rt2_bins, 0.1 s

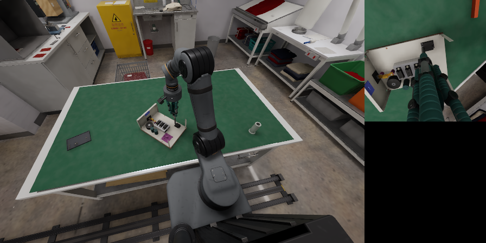R 543 86 160, -1 0 -100, -27 -96 0, 30. Base. Camera 12 153 772, 58 -13 -80, -22 -98 0

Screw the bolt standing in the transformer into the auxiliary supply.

0 128 128 127 128 128 128 254 128 128 128
